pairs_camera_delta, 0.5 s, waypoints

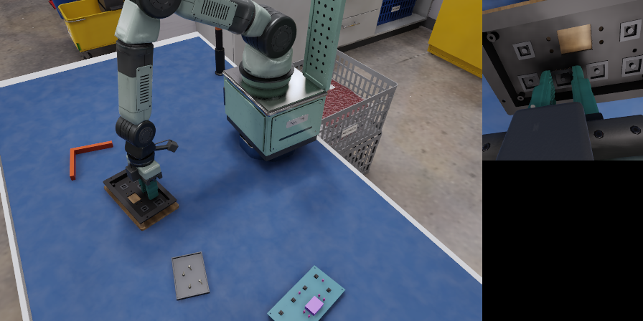R -262 87 1089, -1 73 68, -68 -51 53, 25. Camera 1602, 0 -72 -69

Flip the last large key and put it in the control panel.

position x=+1 y=+3 z=+2 grip=-5
